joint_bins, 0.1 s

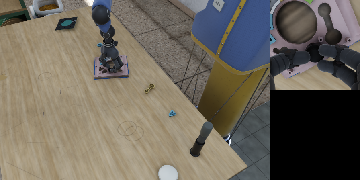R joints 88 60 -113 122 -69 -14 26, 562 -355 804, 0 0 -100, -56 83 0, 13, tips 0 -20 159, 15 15 160, -15 16 160. Torso joints 737. Base. Camera 876 565 1696, -31 -59 -75, -89 45 1

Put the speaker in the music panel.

127 128 128 128 128 128 128 0 128 128 128 128 128 128 128 128 128 128 128 128 128
